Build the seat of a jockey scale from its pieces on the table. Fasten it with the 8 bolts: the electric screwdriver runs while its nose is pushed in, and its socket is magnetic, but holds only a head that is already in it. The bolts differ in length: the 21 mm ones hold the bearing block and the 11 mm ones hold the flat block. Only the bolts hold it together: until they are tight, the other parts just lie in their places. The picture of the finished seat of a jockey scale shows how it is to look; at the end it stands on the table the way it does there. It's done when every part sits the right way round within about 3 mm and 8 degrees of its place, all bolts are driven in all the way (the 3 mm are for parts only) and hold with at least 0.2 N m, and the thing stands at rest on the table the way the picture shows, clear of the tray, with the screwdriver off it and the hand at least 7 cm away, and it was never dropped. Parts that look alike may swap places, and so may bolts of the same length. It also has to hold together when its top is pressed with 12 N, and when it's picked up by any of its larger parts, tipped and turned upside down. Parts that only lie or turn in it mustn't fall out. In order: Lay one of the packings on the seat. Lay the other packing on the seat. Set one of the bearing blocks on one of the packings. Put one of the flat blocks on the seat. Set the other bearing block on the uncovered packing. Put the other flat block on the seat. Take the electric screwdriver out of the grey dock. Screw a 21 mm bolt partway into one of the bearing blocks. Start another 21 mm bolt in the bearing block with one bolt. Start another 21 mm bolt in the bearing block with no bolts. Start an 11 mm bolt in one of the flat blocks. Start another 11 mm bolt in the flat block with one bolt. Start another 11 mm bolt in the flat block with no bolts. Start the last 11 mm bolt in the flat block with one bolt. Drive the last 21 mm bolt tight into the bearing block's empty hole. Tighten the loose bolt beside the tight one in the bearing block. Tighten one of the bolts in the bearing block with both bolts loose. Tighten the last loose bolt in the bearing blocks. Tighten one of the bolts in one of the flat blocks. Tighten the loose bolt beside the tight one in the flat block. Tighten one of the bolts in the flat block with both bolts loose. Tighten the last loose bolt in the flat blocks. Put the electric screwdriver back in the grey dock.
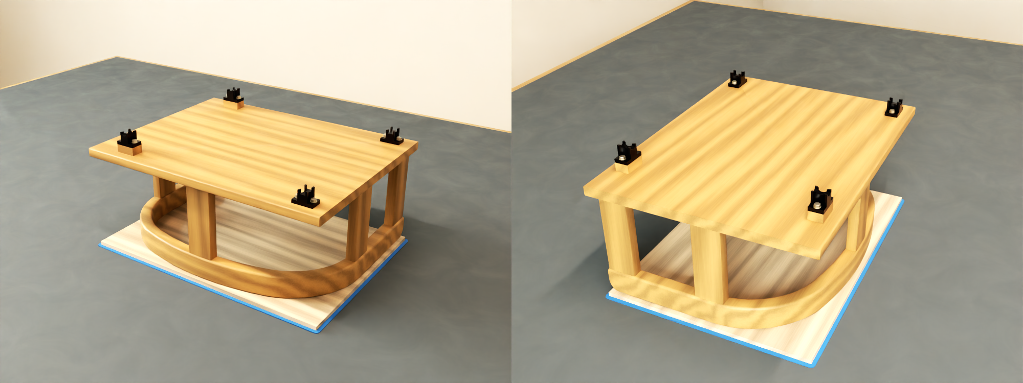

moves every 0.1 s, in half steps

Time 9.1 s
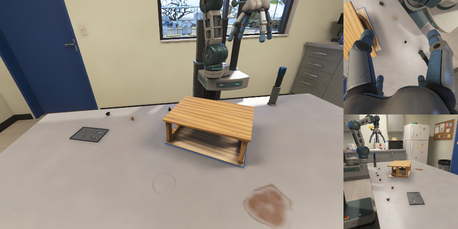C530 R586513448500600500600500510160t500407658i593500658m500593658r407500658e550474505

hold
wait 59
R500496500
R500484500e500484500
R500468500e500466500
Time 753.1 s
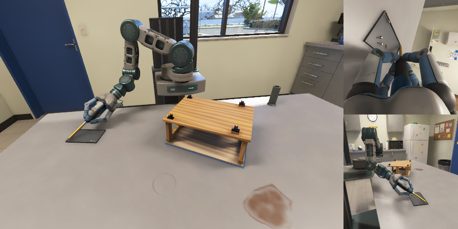C530 R394592409438543434428436526017t500482655i519500655m500518655r481500655e449502465

R504488507503500497500
R502480501507500494500
R496464495515498488500
R492450492523498479500
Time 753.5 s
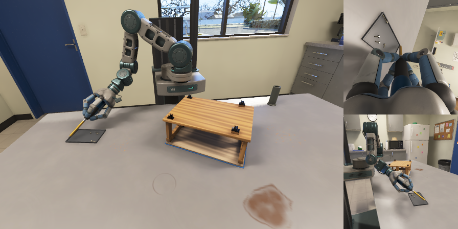C530 R394586409442552437423439520017t500482655i519500655m500518655r481500655e452493462

R482446488529500476500
R475452484530500473500
R468456480532500473500
R465458478532502473500
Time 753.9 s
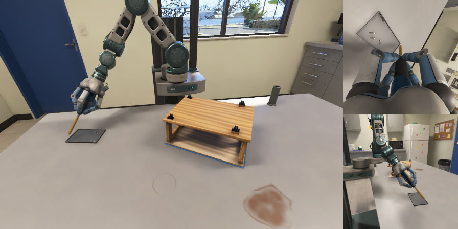C530 R389577405455575451412453508017t500482655i519500655m500518655r481500655e462476450

R464460475532502473500
R462464473532500473500
R459466472531500475500
R461470471531500475500
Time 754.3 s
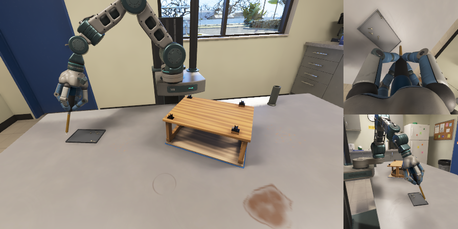C530 R381570400472591471404471499017t500482655i519500655m500518655r481500655e459475442

R461474471530500473500
R461478469530500473500
R458484468529500476500
R461488469529500476500
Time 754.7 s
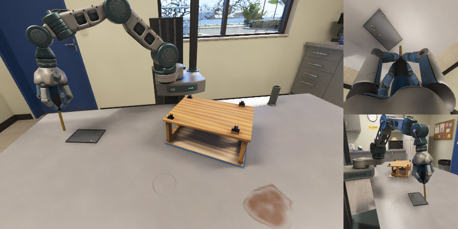C530 R373566394492599492400492495017t500482655i519500655m500518655r481500655e443483432

R469492477522500482500
R482496486511500489500
R496496493505498495500
R499496496
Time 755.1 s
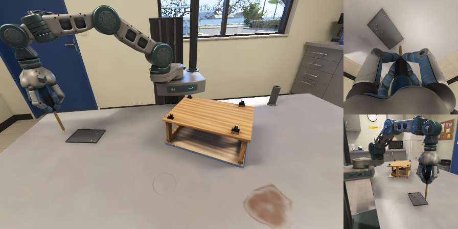C530 R370566392501600501400501495017t500482655i519500655m500518655r481500655e432492427

hold
hold
hold
hold
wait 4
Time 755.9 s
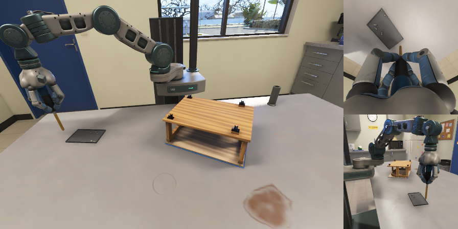C530 R370566392500600501400500494017t500482655i519500655m500518655r481500655e432492427

hold
hold
hold
hold
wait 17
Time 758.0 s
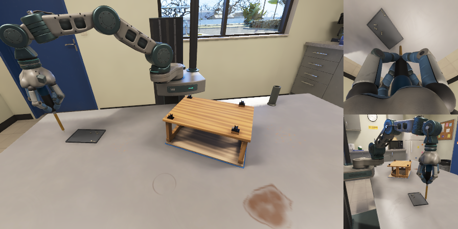C530 R370566392500600501400500494017t500482655i519500655m500518655r481500655e432492427

hold
hold
hold
hold
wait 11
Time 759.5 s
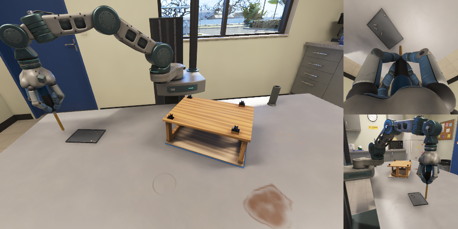C530 R370566392500600501400500494017t500482655i519500655m500518655r481500655e432492427

hold
hold
hold
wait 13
R505496503
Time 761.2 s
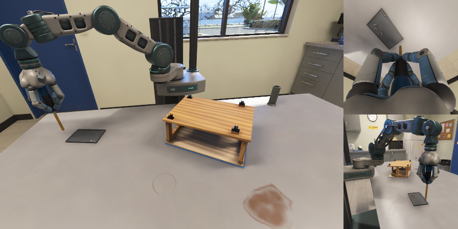C530 R370566392500600501400500494017t500482655i519500655m500518655r481500655e432492427

R511490503500498500500
R533476506500492500500
R555460510500488500500
R572446514500484500500
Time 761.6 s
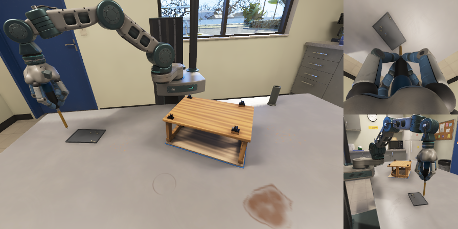C530 R376561393500600500401500489017t500482655i519500655m500518655r481500655e438486428

R579438516500482500500
R581436517500480500500
R585436516502480499500
R587436516502480499500
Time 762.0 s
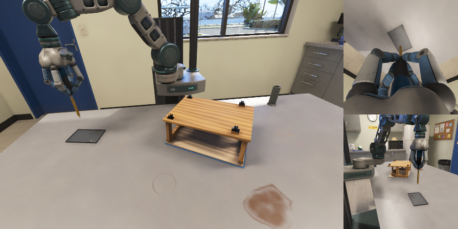C530 R394548396499600500403499475017t500482655i519500655m500518655r481500655e456474433

R587438516501480498500
R588446520501478498500
R591458521502478499500
R595474522502478499500
